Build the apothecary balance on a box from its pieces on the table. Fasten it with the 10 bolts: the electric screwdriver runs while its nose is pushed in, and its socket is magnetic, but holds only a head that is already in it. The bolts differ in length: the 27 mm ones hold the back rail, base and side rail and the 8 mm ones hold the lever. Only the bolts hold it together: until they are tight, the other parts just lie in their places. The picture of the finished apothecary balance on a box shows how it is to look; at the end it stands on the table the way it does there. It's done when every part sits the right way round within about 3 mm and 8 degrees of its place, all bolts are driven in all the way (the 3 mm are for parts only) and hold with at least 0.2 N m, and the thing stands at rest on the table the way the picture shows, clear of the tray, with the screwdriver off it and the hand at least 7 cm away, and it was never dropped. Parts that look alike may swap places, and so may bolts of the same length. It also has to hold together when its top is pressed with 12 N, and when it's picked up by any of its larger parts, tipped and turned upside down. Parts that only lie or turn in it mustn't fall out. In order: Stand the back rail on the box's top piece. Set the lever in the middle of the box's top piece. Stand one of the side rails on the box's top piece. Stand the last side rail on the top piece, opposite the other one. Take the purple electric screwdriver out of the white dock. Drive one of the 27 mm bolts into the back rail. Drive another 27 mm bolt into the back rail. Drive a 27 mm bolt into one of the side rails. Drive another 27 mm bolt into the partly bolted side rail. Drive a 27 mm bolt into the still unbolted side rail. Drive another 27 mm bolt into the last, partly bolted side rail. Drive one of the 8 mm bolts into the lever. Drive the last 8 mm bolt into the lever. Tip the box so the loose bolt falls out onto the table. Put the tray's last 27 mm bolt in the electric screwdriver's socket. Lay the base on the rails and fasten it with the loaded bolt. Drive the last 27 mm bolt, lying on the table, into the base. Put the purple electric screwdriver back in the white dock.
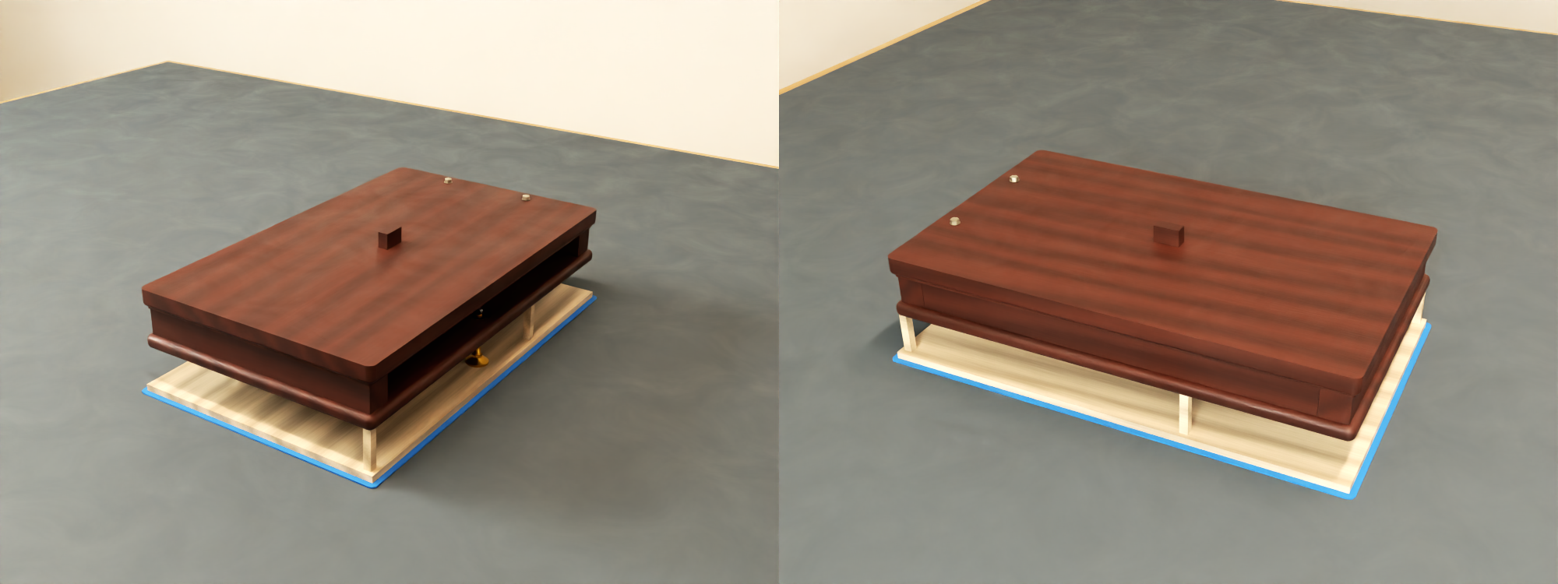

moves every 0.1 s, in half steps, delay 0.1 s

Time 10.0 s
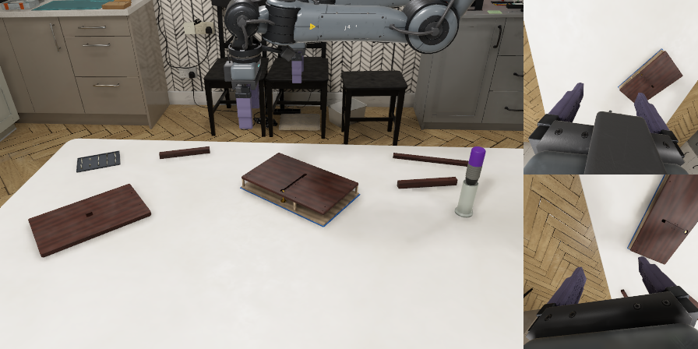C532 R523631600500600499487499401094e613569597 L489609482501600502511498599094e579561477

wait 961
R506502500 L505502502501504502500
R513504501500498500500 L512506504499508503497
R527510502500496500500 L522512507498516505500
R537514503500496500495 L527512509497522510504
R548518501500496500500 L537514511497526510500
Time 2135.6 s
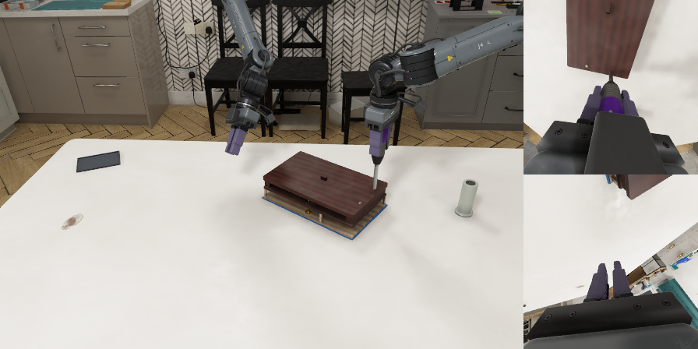C532 R470665538468573440562469428013e468559625 L570650509502600501561498579035e651566503

hold
hold
hold
hold
hold
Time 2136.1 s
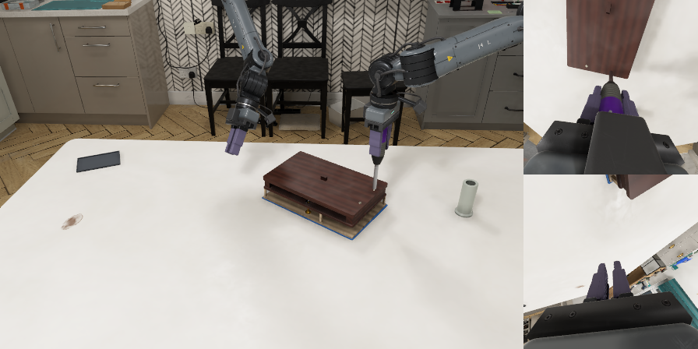C532 R470665538468573440562469428013e468559625 L570650509502600501561498579035e651566503

L500508500
hold
hold
hold
hold
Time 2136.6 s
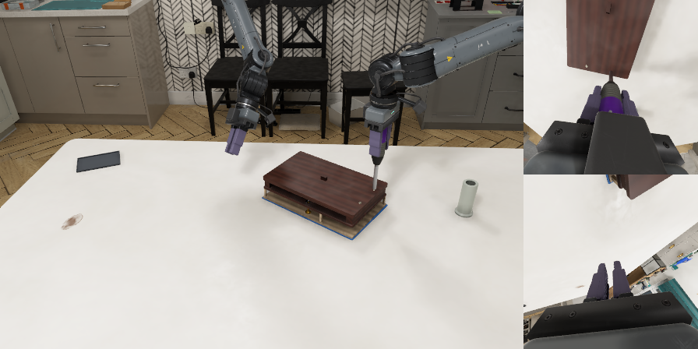C532 R470665538468573440562469428013e468559625 L570650509502600501561498579035e651566503

hold
hold
hold
L502508499
hold
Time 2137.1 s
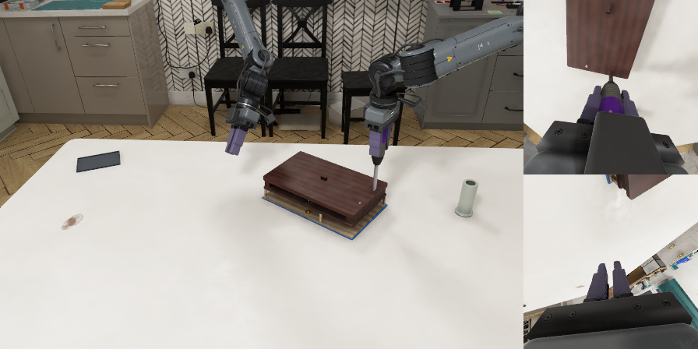C532 R470665538468573440562469428013e468559625 L570651509502600501561498579035e651566503

L501508502
hold
hold
hold
hold
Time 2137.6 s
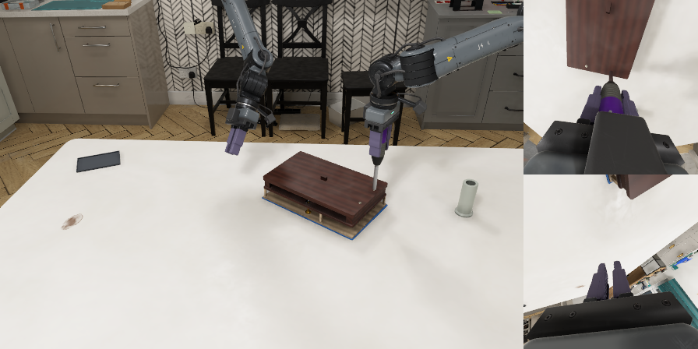C532 R470665538467573440562469428013e468559625 L570651509502600501561498579035e651565502

hold
Le501502508
hold
hold
L502508499
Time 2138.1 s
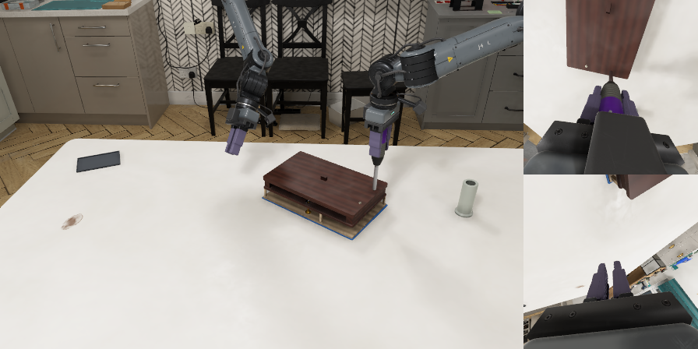C532 R470665538468573440562469428013e468559625 L570651509502600501561499579035e651566503

hold
hold
hold
hold
L500508500
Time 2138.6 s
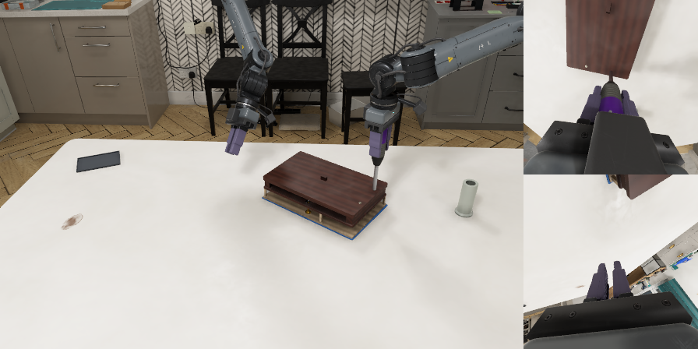C532 R470665538468573440562469428013e468559625 L570651509501600501561498579035e651566503

hold
hold
L501508502
hold
hold
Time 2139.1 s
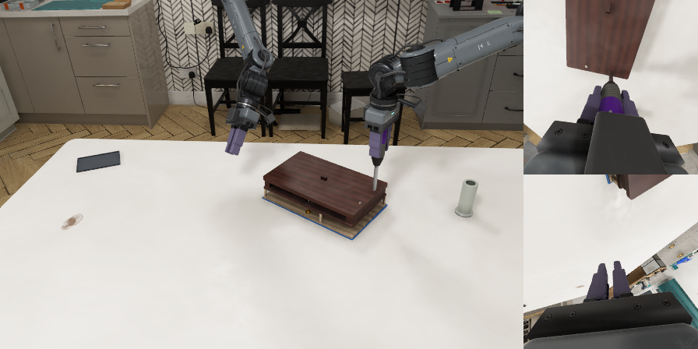C532 R470665538468573440562469428013e468559625 L570651509502600501561498579035e651566504

hold
hold
L502508499
hold
hold
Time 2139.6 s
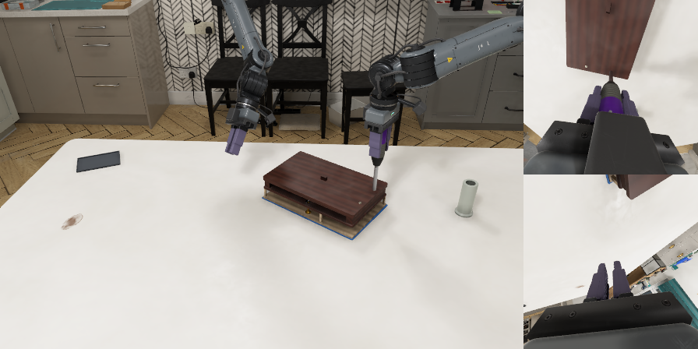C532 R470665538468573440562469428013e468559625 L570651509502600501561498579035e651566503

L501508502
hold
hold
hold
L501508502
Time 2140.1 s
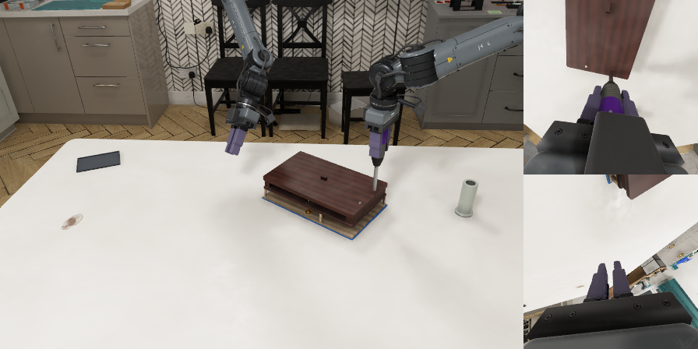C532 R470665538468573440562469428013e468559625 L570651509502600501561498579035e651566503

hold
L500508500
hold
L501510502
hold
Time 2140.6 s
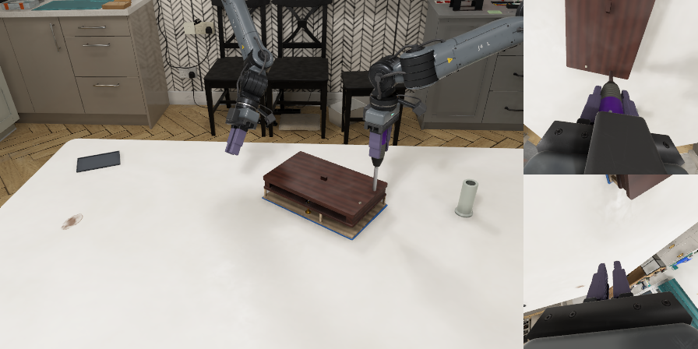C532 R470665538468573440562469428013e468559625 L570652509502600501561498579035e651566503

L502508499
hold
hold
hold
hold
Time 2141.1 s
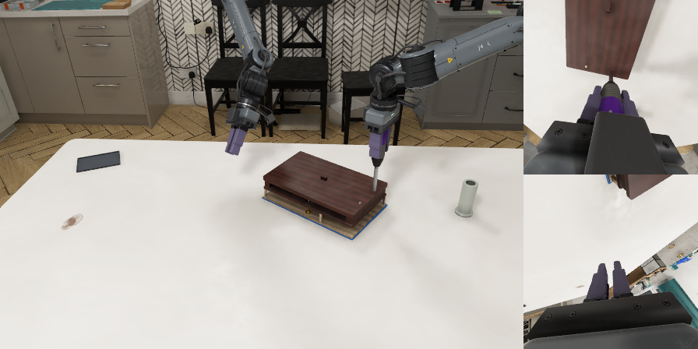C532 R470665538468573440562469428013e468559625 L570652509501600501561498579035e651566503

L501508502
hold
hold
hold
hold
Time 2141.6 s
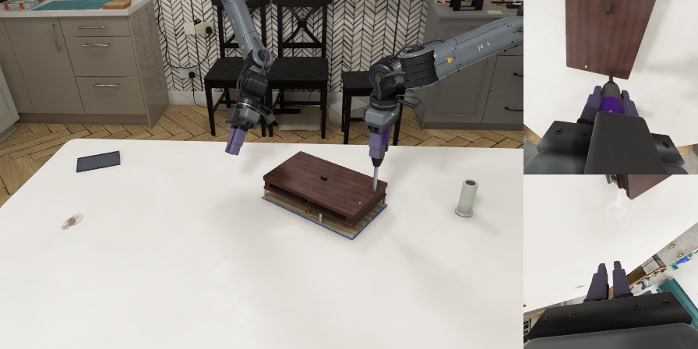C532 R470665538468573440562469428013e468559625 L570652509502600501561498579035e651566503

hold
hold
hold
hold
hold
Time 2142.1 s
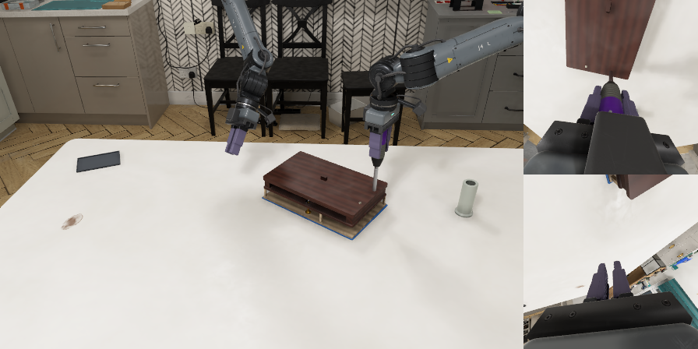C532 R470665538468573440562469428013e468559625 L570652509502600501561498579035e651566503

hold
hold
hold
hold
hold
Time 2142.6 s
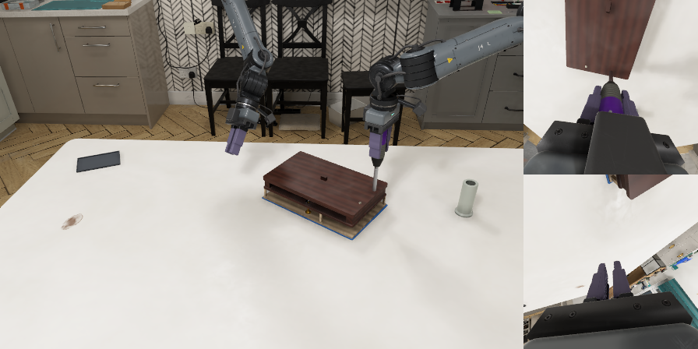C532 R470665538468573440562469428013e468559625 L570652509502600501561498579035e651566503

hold
hold
hold
hold
hold
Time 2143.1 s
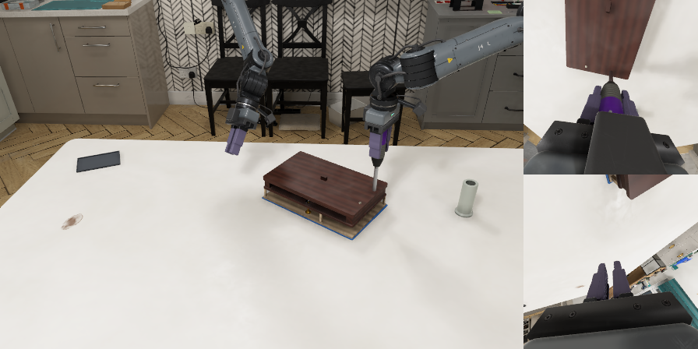C532 R470665538468573440562469428013e468559625 L570652509502600501561498579035e651566503

hold
hold
hold
hold
hold
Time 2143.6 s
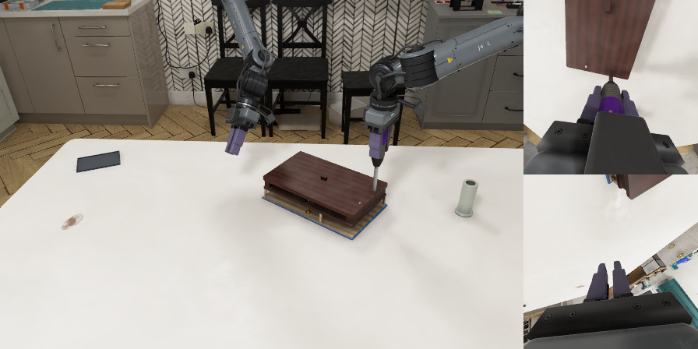C532 R470665538468573440562469428013e468559625 L570652509502600501561498579035e651566503

hold
hold
hold
L500510500
hold
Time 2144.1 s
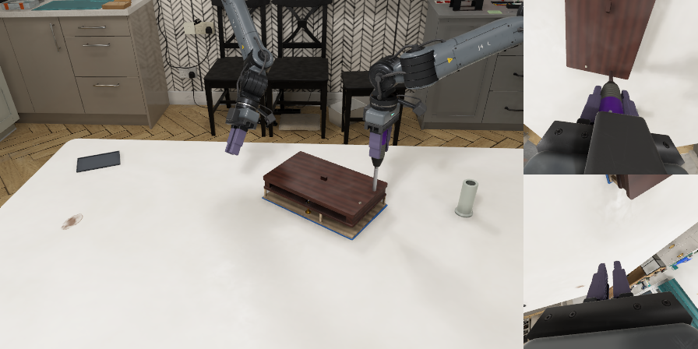C532 R470665538468573440562469428013e468559625 L570652509501600501561498579035e651566503

R498500501 L501508502
hold
L500504500
L501500502
L499490503
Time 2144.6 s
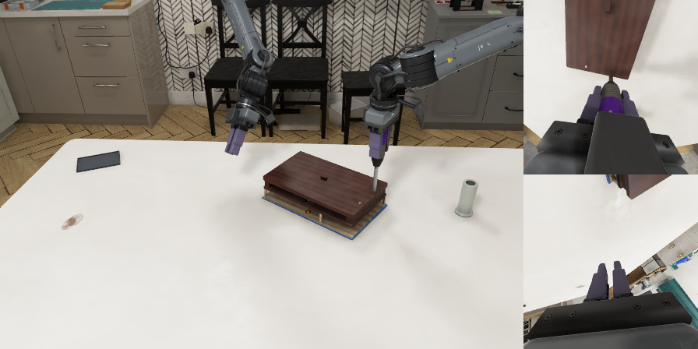C532 R469665538467573440562469428013e468559625 L570652509502600501561498579035e651566503

L497480503
L495472504
L494470502
L494478502
L496484501
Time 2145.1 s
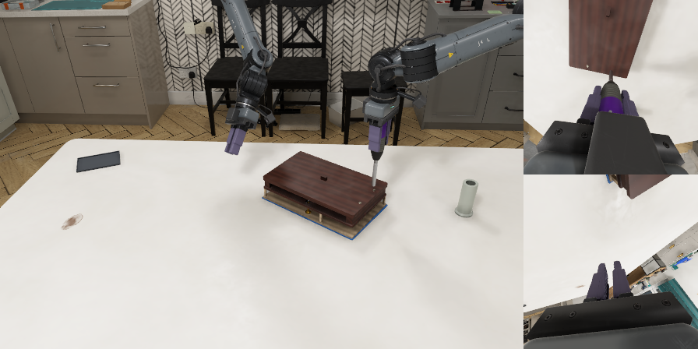C532 R469665538468573440562469428013e468559625 L569646510501600501561498579035e651567509

hold
hold
hold
hold
hold
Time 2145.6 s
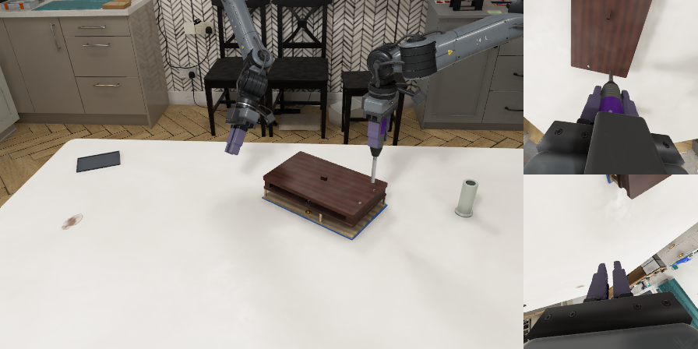C532 R469665538467573440562469428013e468559625 L569644510501600501561498579035e651567512

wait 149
L504496499
R499500498 L511490500500498500500
R499500496 L522488502500492500500
R497500497 L537488503500488500500
L558488499500484500500
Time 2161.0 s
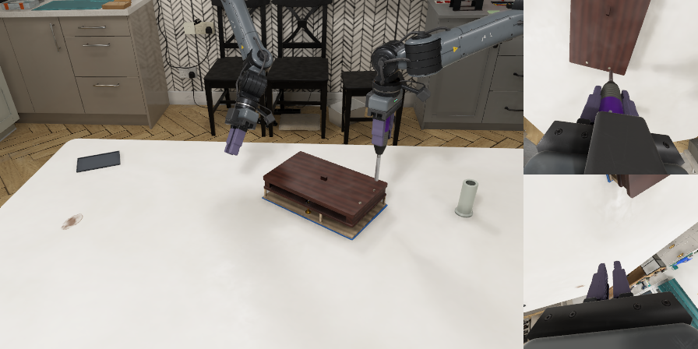C532 R469665538467573440562469428013e468559625 L572643510501600501558498582035e653566513

R497498499 L575488499500480500500e570444481
R497498499 L585490499500476500500
R497498499 L589490498500474500500
R497498497 L590490495500476500500
R496498500 L587490498500476500500
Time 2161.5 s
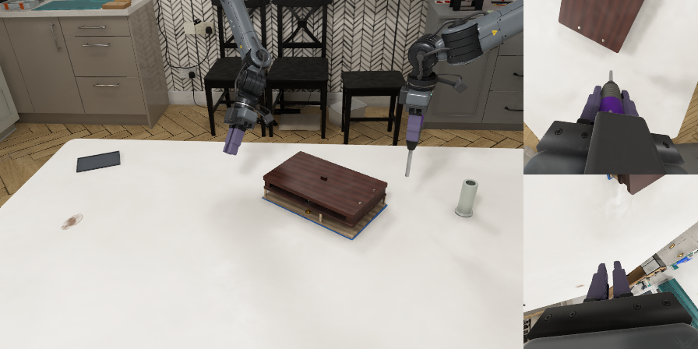C532 R468664538468573440562469428013e467559625 L594640509501600501539498592035e672549505

R496498501 L587492498500476500500
R496498501 L589496498500476500500
R496498500 L590496493500474500500
R493498498 L586494495500474500500
L579494493499478498500
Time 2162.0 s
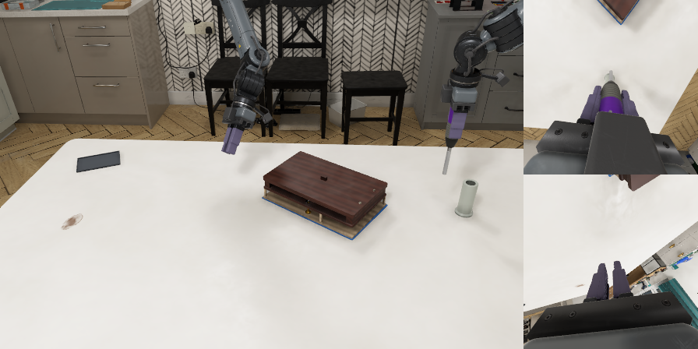C532 R467664538468573440562469428013e467558625 L619639508500600502516498599035e684525494

R497498499 L570496492499480498500
R498498501 L555496493500484500500
L539494496500490500500
R498500501 L523494498
L509496501500498500500
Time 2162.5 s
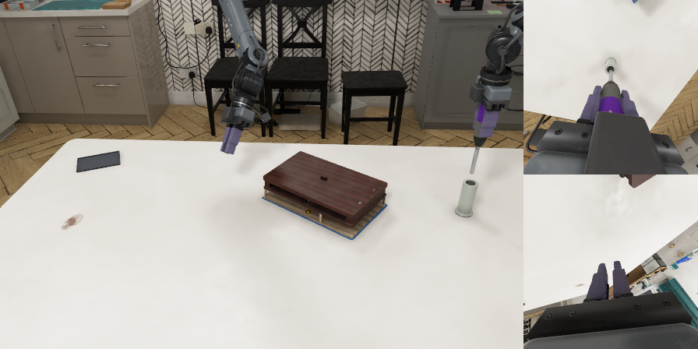C532 R466664538468573440562469428013e466558625 L634638507500600502501498600035e684511484

hold
L500498500
hold
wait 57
L500502500
L498506501
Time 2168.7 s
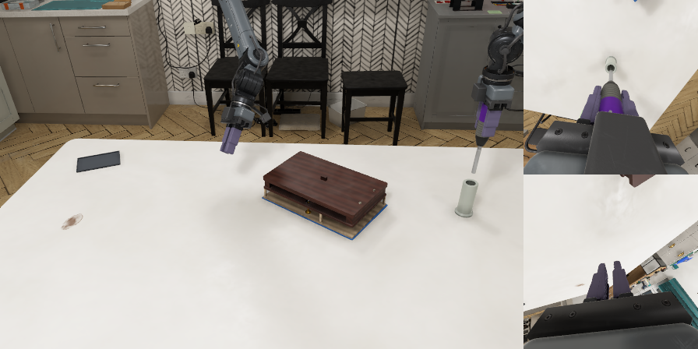C532 R466664538467573440562469428013e466558625 L635638507500600502501498600035e684510483

L498516501
L501526497e499524515
L499538496
L499548496
L500558500
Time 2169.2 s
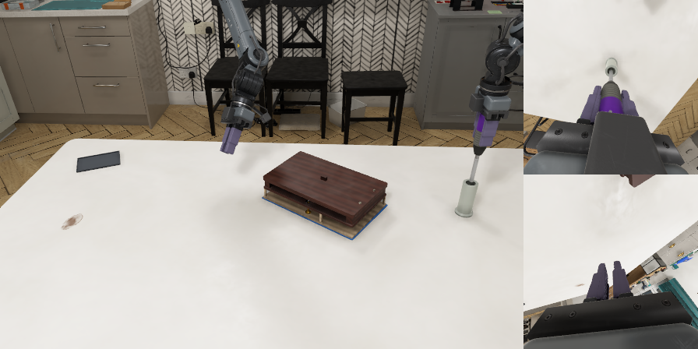C532 R466664538467573440562469428013e466558625 L634646506500600502501498600035e685516488

L503562501
L500560500
L497556499
L499550498
L504542499
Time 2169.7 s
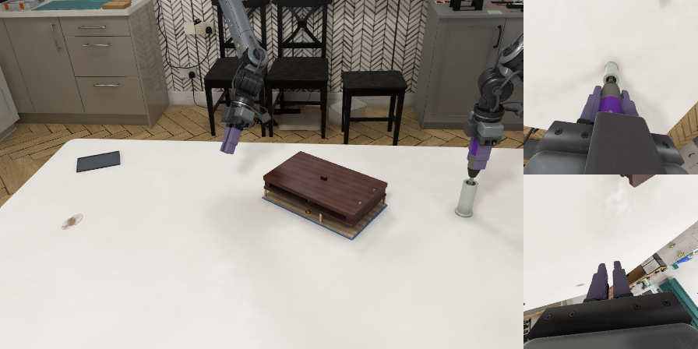C532 R466664538467573440562469428013e466558625 L634663506500600502501498600035e683530499

L504528499
L502516499
L500510500
hold
L502500499
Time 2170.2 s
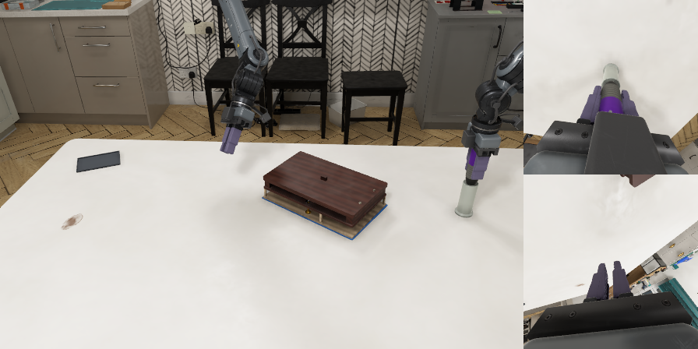C532 R466664538467573440562469428013e466558625 L634669506500600502501498600035e680536502

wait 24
L502500499499500498527
L502502499
hold
hold
hold
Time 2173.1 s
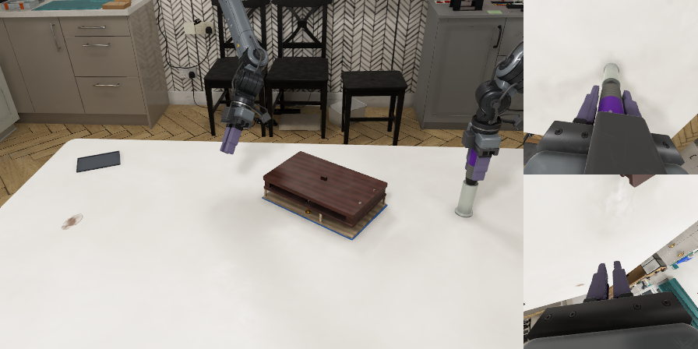C532 R466664538468573440562469428013e466558625 L635669506501600502501498600049e680536503

hold
hold
L500494500
L498484501
L498466501
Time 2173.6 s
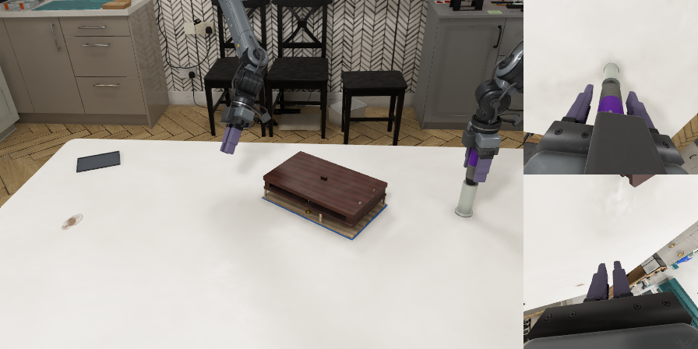C532 R466664538467573440562469428013e466558625 L635668506501600502501498600062e681536502

L498450501
L499434498
L499424496
L499422496
L499430498
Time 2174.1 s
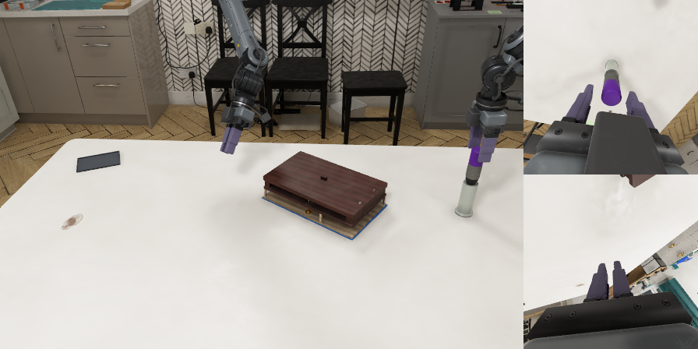C532 R466664538468573440562469428013e466558625 L634651506501600502501498600062e684524495

L502446499
L500464500
L500482500
L500494500
hold
